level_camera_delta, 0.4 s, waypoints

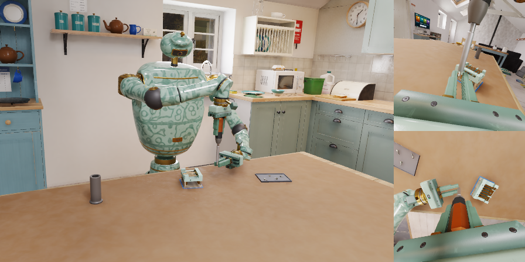R 109 321 1352, -2 100 2, -66 0 -75, 29. L 118 472 1357, -67 4 -74, -75 0 67, 11. Base. Camera 549, 1 23 97, 100 -4 0

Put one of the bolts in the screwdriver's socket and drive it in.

R472489495500500500490 L509498511514500488500 B500500500
